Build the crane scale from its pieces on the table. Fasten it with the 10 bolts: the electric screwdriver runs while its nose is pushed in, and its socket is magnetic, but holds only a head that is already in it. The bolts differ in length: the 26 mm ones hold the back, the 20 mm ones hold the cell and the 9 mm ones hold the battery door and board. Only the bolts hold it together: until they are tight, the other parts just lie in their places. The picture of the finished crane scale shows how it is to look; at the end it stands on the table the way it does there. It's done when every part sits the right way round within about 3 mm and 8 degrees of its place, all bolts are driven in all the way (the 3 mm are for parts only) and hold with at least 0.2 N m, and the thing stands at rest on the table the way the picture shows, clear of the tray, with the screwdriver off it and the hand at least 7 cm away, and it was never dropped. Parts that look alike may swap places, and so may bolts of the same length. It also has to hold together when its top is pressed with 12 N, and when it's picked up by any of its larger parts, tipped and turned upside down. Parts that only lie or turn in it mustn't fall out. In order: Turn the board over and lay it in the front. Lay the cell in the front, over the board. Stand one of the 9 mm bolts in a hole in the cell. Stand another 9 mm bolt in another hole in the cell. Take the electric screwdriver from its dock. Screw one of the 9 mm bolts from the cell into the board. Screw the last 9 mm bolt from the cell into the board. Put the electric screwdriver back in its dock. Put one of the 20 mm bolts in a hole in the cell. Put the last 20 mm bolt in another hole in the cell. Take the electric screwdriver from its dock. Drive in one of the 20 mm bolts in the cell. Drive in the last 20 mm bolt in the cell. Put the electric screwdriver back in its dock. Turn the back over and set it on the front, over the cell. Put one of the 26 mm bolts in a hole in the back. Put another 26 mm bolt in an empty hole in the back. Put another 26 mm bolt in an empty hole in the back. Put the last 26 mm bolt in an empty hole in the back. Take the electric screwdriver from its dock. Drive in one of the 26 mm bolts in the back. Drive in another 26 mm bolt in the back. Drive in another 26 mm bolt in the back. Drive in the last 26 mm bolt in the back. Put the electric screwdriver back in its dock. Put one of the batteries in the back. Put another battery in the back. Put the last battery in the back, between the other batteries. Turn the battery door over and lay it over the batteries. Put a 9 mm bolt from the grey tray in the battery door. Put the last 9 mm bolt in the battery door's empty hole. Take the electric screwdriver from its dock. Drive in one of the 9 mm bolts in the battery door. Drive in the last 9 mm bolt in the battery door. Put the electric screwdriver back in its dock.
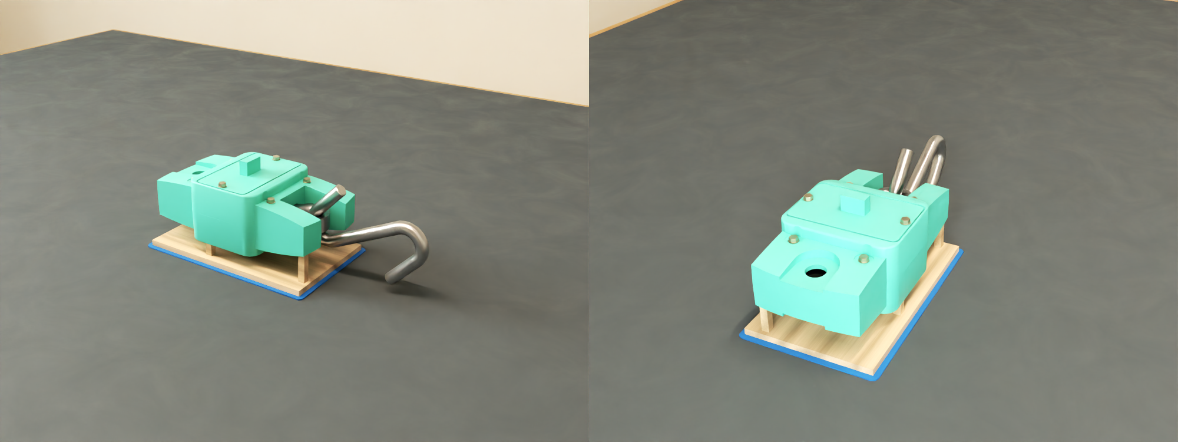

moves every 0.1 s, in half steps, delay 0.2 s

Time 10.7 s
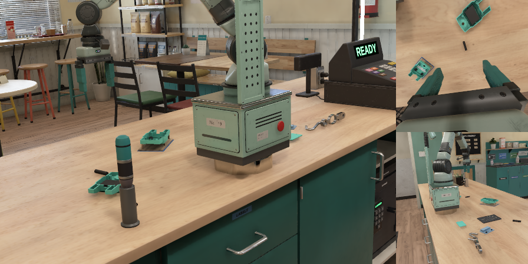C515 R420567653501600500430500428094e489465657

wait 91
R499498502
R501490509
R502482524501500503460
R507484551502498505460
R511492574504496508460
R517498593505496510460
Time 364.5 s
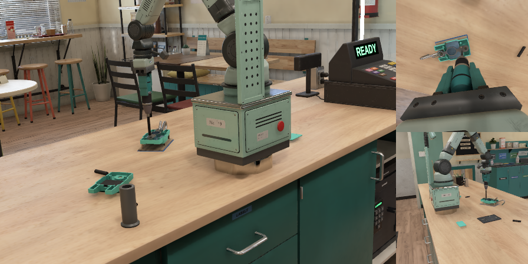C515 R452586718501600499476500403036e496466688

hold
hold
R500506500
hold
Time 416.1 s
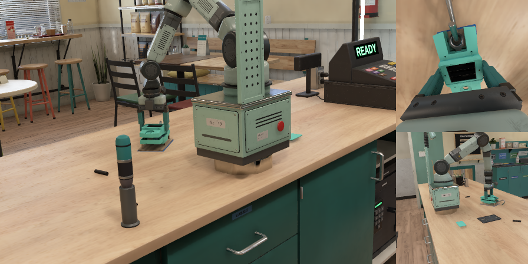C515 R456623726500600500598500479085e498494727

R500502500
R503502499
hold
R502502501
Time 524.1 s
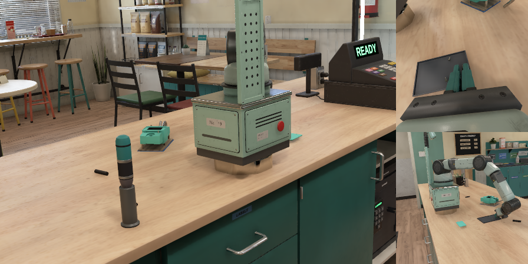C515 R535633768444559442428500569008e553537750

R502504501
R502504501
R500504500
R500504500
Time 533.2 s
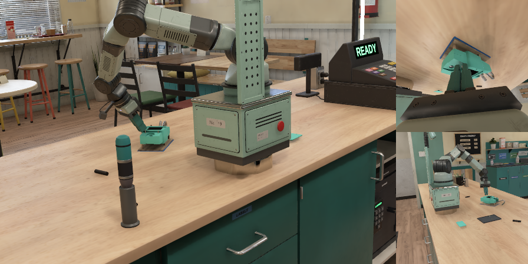C515 R446619716544585528445501583006e452513649

R499502502
R499502502
R500502500
R500502500
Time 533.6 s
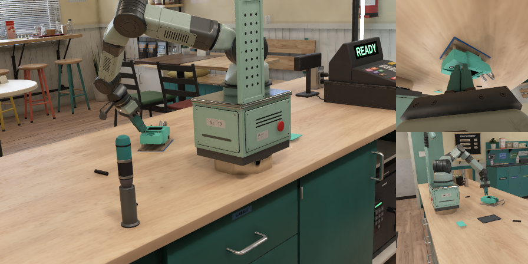C515 R446619717544585528445501583006e452513649

R500504500
hold
hold
hold
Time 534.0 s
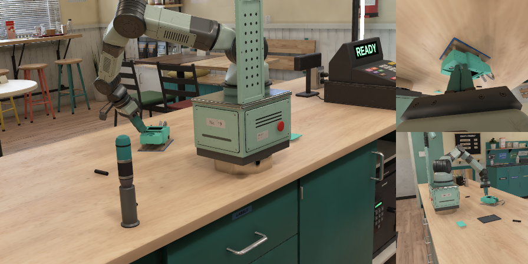C515 R446620717544585528445501583006e452513650

hold
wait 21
R499502497
hold
hold
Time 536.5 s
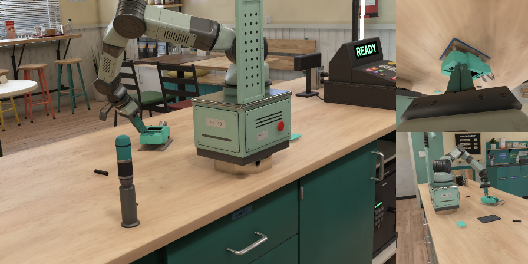C515 R446620717544585528445501583006e452513650

hold
hold
hold
hold
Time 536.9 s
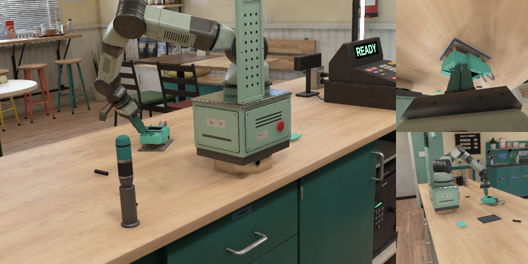C515 R446620716544585528445501583006e452514649

hold
hold
hold
hold
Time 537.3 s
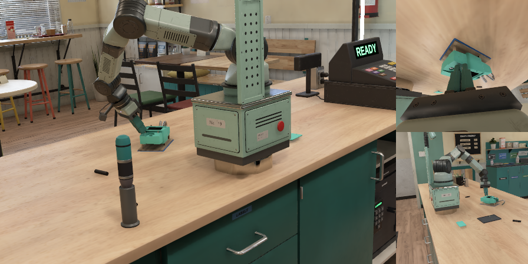C515 R446620716544585528445501583006e452514649

hold
hold
hold
hold
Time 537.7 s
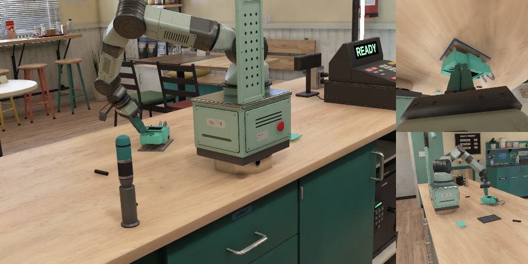C515 R446620716544585528445501583006e452514649

hold
hold
hold
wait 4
R498500499500500500514
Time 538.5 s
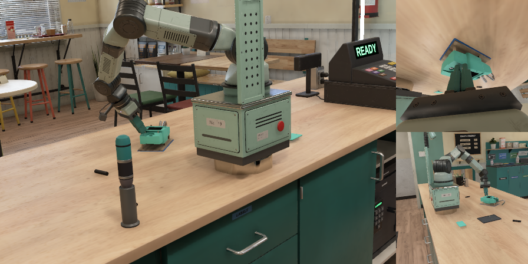C515 R446620716544585528445501583006e452514649

R498500499500500500505
hold
R500500500
hold
hold
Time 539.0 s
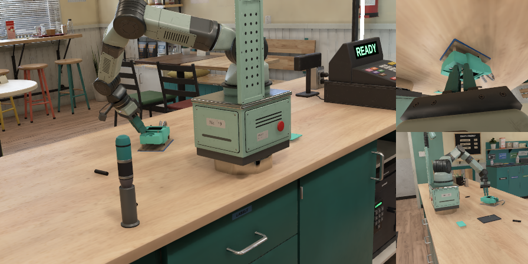C515 R446620716544585528445501583012e452514649

hold
hold
hold
hold
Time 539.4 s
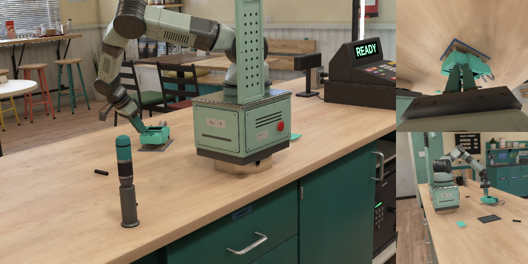C515 R446620716544585528445501583011e452514649

hold
hold
hold
hold
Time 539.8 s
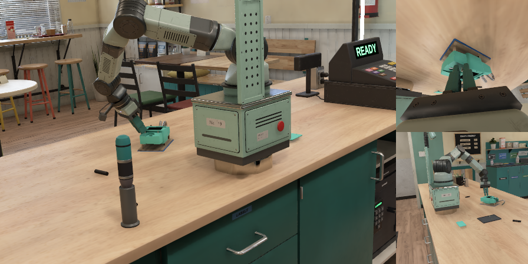C515 R446620716544585528445501583011e452514649

hold
hold
hold
hold
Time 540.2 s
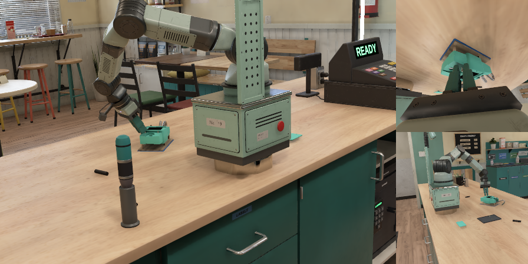C515 R446620716544585528445501583011e452514649

hold
hold
hold
hold
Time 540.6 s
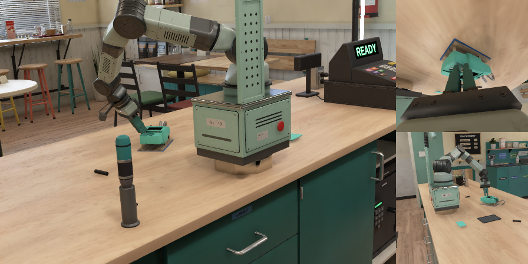C515 R446620716544585528445501583011e452514649

hold
hold
hold
hold
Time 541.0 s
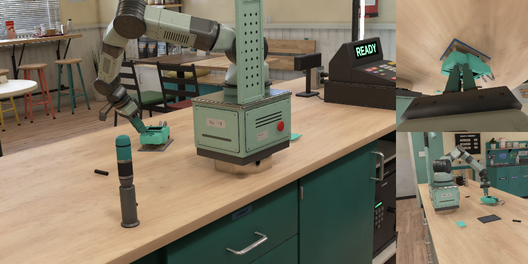C515 R446620716544585528445501583011e452514649

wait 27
R500496500
R500488500
R499474497
R498458489498496499500
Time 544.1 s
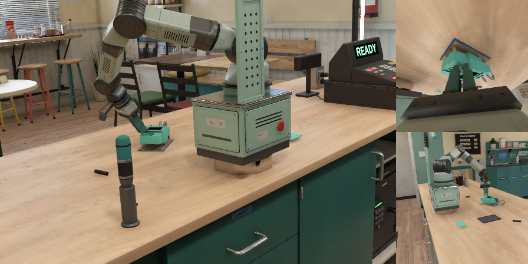C515 R446619716544585528445501583011e452514649

R498446470492488499540
R497442444485480499540
R496446424484474498540
R493454413482470498538
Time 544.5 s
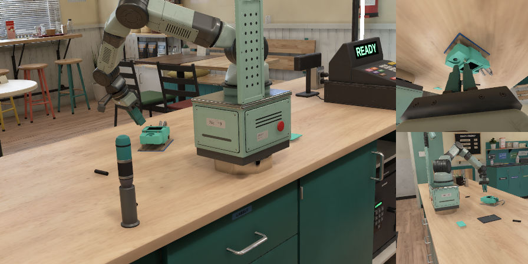C515 R446610712542586528440504580011e455506647

R496462411481468495500
R497466409482468498500
R496470411482470498500
R494470411482468498500
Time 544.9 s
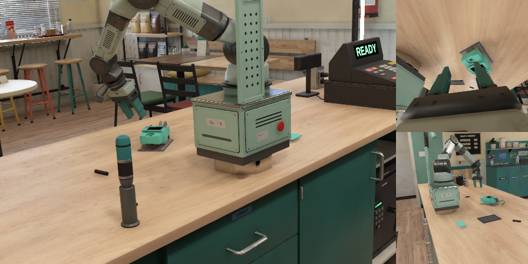C515 R445601695538589525425514565056e464492639

R495470415484468498500
R495472413483468500500
R498476412483468500500
R498478412484468498500
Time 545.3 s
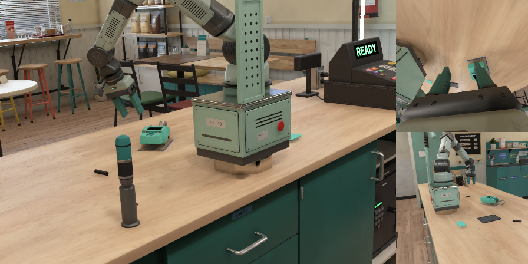C515 R444594674533592522411522540055e474483634

R499478408484466498500
R499478408485466501500
R500478413487468502500
R499478410485468501500
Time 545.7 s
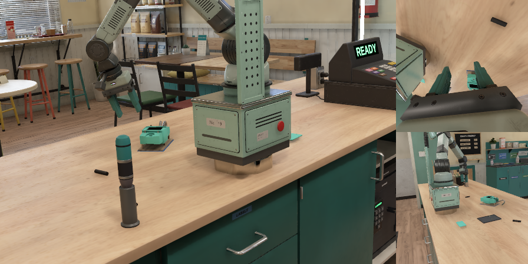C515 R443589657529594519405526517055e482476631

R501478409485466501500
R503478410487466502500
R505478410487466502500
R507478411489466502500e516484510
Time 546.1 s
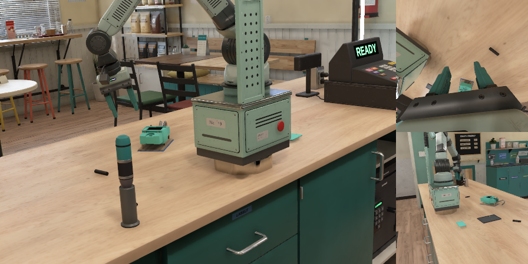C515 R444584635523596515404525487055e489472629

R507478409489466502500e506486524
R506478408489466502500e504490518
R506480408489466502500e502496505
R504482406488464504500e500500500
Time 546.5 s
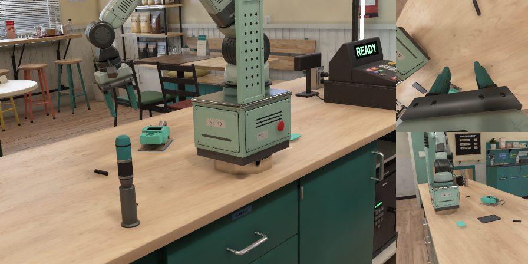C515 R445579616518598512411521461055e493469630

R506482407490464505500e497504497
R510482408490464505500
R511484410492466504500e496508488
R510488408492464504500
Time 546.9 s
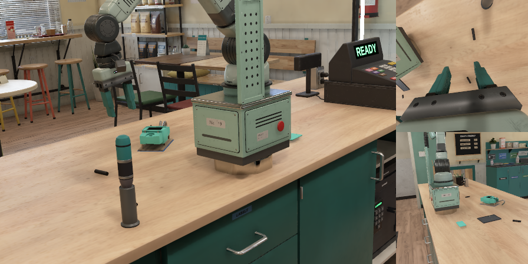C515 R447575596512599508424515437055e493469630

R509492412492466505500
R509492410492464505500
R511492412492464505500
R513494411494464506500
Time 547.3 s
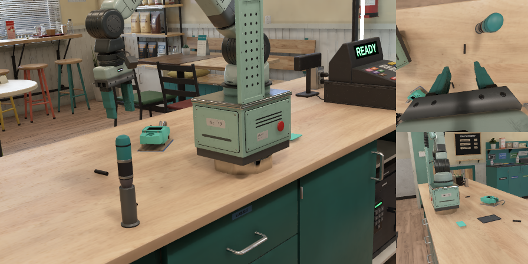C515 R449572577507600505442508419055e492471626

R512504415494466506500
R510518414494466506500
R509540429496472505500
R505568462499486504500
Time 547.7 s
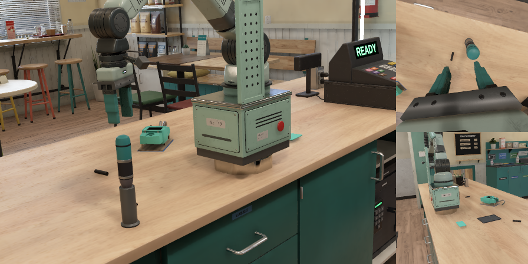C515 R452572558502600501466502406055e491476618

R500582487
R498576499
R497564501
R500550500
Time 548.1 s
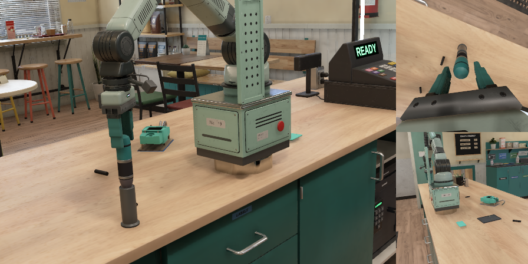C515 R453587550500600501475501403055e488484610

R500534500
R501522503
R499512502
hold
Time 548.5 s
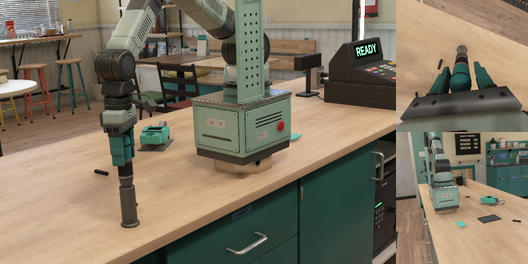C515 R452596550500600501475501403055e486489607

hold
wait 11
R500500500500500500460
R500500500500500500460
R500500500500500500460
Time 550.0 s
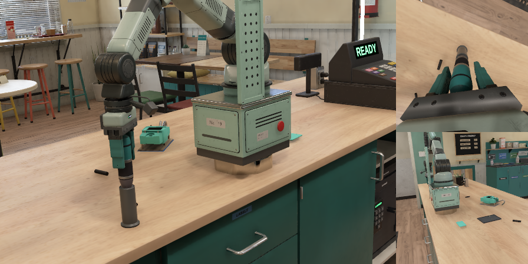C515 R452597551500600500475500403055e485490606

R500500500500500500460
R502500501500500500464
hold
hold
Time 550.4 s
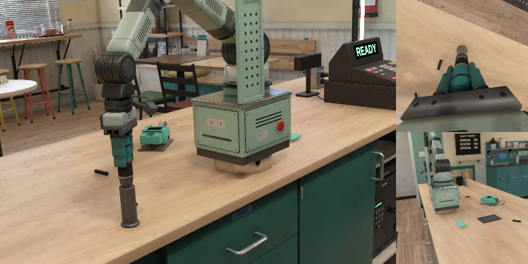C515 R452597551500600500475500403036e485490606

hold
hold
Re491504507
Re483506513
Re479506516
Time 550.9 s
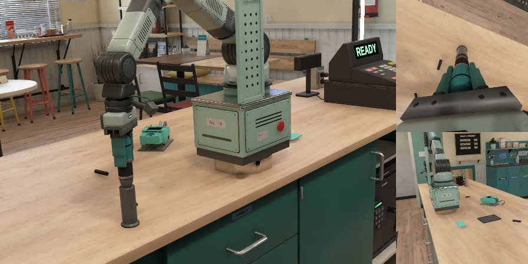C515 R452597551499600500475500403036e486489606

R500494500
R502484501
R502460501
R501430498
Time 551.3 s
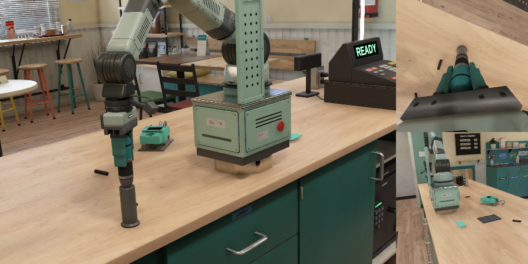C515 R452597551500600500475500403036e483490609

R498408499
R497396503
R496400518500502500500
R494412540500510500500
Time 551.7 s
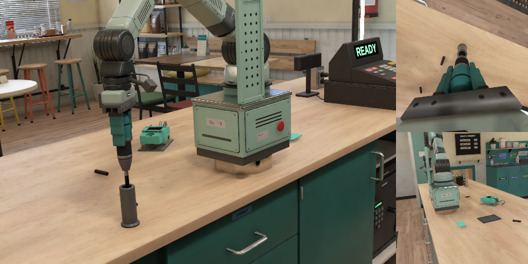C515 R453582551500600500475500403036e486484612

R494432568500518500500
R494454592500524500500e519450571
R497470603501528498500
R497482603501528498500
